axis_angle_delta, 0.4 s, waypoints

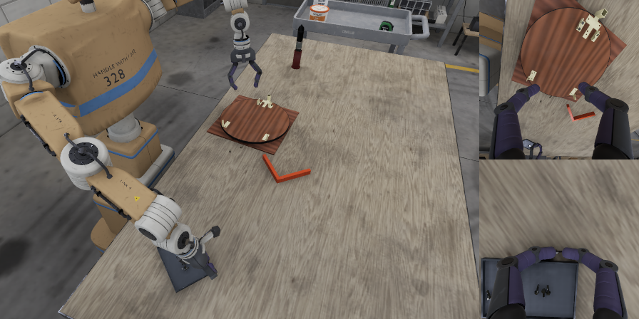R 542 -359 -1, 20 28 -94, 79 -61 -1, 8, tips 0 -13 129, 0 12 130. L 402 287 171, 15 -10 -98, 89 44 9, 64, tips 0 40 146, 0 -40 146. Base. Camera 759 -700 824, -25 65 -71, 93 37 1

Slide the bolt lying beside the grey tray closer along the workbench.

right position: -0.7 0.8 0.0; rotation: 0.99 -0.11 -0.09 0.1; gripper: 0.0; thumb: 0.0 0.2 0.0; index: 0.0 -0.4 -0.1
left position: 0.0 0.0 0.0; gripper: 6.4; thumb: 0.0 0.1 0.0
base: 0.0 0.0 0.0
